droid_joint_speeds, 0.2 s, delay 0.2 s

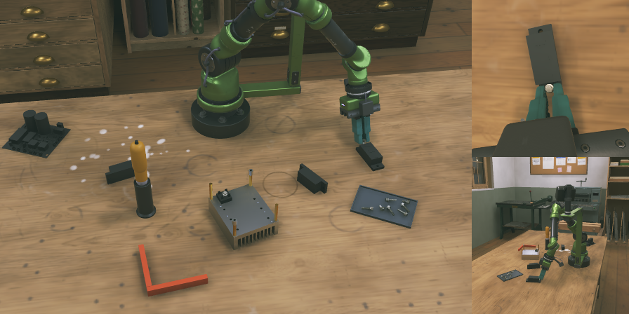R joints -37 34 43 120 -80 50 102, 170 368 35, 32 11 -94, 21 -98 -4, 11. Camera 1372 -139 1070, -74 10 -66, 13 99 0

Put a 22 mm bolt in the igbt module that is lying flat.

[-0.03, 0.03, -0.03, -0.01, -0.04, -0.01, 0.04, 1.00]
